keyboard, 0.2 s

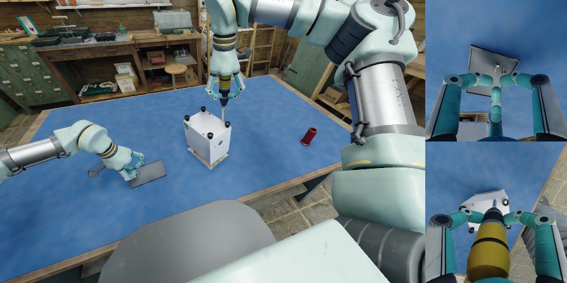R 37 264 461, 4 100 5, 7 5 -100, 30, tips 0 -31 134, 21 9 133, -14 9 131. L -324 533 336, 15 98 14, -96 11 28, 14, tips 0 15 133, 13 -7 133, -13 -7 132. Base. Head -19 47. Camera 572, 0 73 68, 100 0 0

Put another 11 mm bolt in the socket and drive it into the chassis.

R> a1 f5 x15
